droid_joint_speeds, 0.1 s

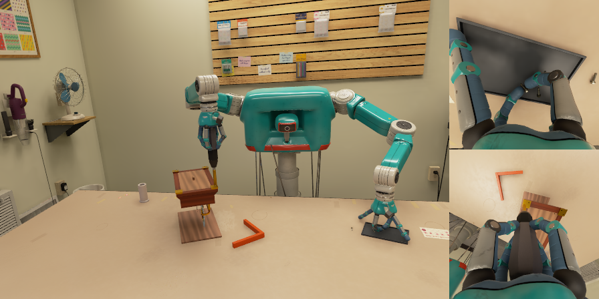R joints 97 45 -69 54 -84 103 -50, 590 -264 356, 0 1 -100, -18 -98 -1, 25, tips 0 -19 122, 19 0 122, 0 19 123, -18 0 122. L joints 54 49 -65 71 -106 73 -19, 521 339 2, 1 0 -100, 63 -78 1, 8, tips 0 11 111, 96 0 109, 0 -11 111, -96 0 108. Torso joints 451. Base. Camera 1654 -11 643, -95 -19 -27, -17 98 -7

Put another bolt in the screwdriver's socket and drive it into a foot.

[0.00, 0.00, 0.00, 0.00, 0.00, 0.00, 0.00, 0.92, 0.000, 0.000, 0.000, 0.000, 0.000, 0.000, 0.000, 0.000, 0.000, 0.000, 0.000, 0.000, 0.00, 0.00, 0.00, 0.00, 0.00, 0.00, 0.00, 0.94, 0.000, 0.000, 0.000, 0.000, 0.000, 0.000, 0.000, 0.000, 0.000, 0.000, 0.000, 0.000, 0.000, 0.000, 0.000, 0.00]
